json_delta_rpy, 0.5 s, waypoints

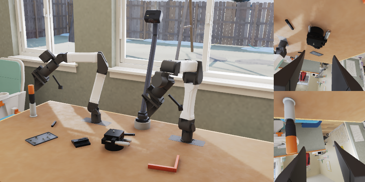R 229 -609 224, 37 -66 -66, 88 48 1, 66. L 302 177 225, 8 -60 -79, 99 13 0, 64. Camera 1555 667 728, -87 -40 -28, -42 91 2

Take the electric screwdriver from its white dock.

{"right": {"position": {"x": -66.8, "y": -50.8, "z": -4.0}, "rotation": {"roll": 3.3, "pitch": 2.3, "yaw": -12.7}}, "left": {"position": {"x": 0.8, "y": 0.4, "z": 0.5}, "rotation": {"roll": 0.4, "pitch": -0.2, "yaw": -0.2}}}
